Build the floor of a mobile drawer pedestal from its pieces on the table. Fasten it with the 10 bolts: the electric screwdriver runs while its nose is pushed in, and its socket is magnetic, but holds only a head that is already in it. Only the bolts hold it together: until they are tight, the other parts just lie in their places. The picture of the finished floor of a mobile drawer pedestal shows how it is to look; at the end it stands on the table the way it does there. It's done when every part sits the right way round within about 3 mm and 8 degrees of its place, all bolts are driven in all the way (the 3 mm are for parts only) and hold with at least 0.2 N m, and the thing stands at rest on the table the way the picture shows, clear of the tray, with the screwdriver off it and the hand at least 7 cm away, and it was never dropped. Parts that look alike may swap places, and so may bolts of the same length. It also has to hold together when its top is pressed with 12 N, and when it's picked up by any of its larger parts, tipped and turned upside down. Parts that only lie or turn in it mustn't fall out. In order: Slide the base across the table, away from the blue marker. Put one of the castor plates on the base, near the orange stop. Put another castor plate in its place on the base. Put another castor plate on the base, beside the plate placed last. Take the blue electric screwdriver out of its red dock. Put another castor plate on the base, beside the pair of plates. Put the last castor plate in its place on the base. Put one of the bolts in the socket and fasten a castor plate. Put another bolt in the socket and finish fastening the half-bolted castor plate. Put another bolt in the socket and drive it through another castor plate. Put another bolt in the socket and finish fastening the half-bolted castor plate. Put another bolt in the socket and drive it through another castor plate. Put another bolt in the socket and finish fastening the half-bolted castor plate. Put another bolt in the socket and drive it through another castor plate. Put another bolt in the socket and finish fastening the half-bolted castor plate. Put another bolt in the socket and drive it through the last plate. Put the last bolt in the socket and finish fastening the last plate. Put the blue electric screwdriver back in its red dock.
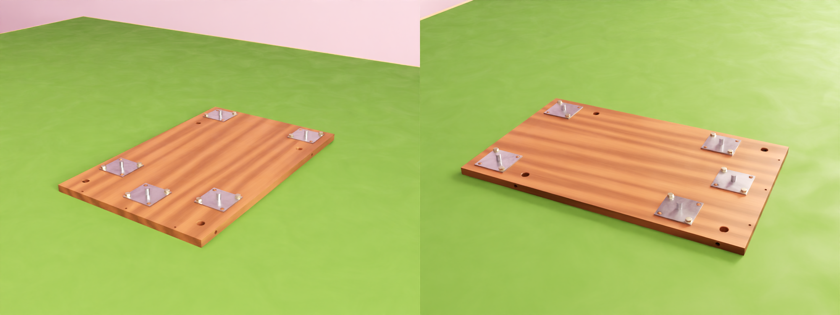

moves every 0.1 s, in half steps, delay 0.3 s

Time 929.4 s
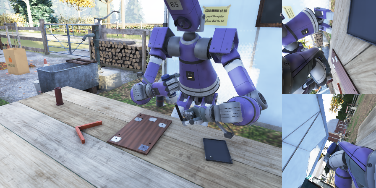C521 R543555439591459503500493400000t535565602i520538568m506537568r491533562e506602532 L544604436413546516478491403000t518459606i519446607m506455563r490457556e629589455

Rt499503498 L494490500
Rt499502499 L492488500
Rt499502499 L492490500t499495497
L493490499
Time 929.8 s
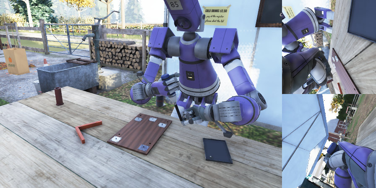C521 R543554439592460503500492400000t535564602i520538568m506536568r491533562e506602532 L543603436413546516478491403000t519459606i519446607m506455563r490456555e628589455

Rt499501499m500507490 L493490499
L494490500
Li501506496
Rr498511492
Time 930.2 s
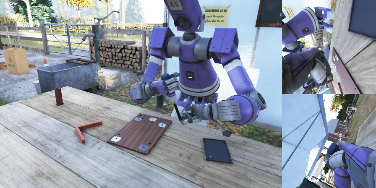C521 R543554439592461503500492400000t535564603i520538568m506536568r491533562e505602532 L542602436413546516478492403000t519459606i519446608m506455563r490456555e627589454

hold
hold
Rt499502499m499508490
hold
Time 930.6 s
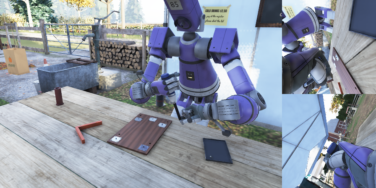C521 R543554439592462503500492400000t535564602i520538568m506536568r491533562e505601532 L542602436413546516478492403000t519459606i519446608m506455563r490456555e627589454

Rt499503499r499511492
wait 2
Rt499504498
Rt499502499
Rm500508490
L501496499t498496498i501505497
L507502499t498497499i501504498
L510506499t498498499m500500501r500501501
Rm501508490 L511506500i501503498r500501502
Rt499502498 L510508499m500501502
Rt499503498r500511492 L508512500m500501502r500501502
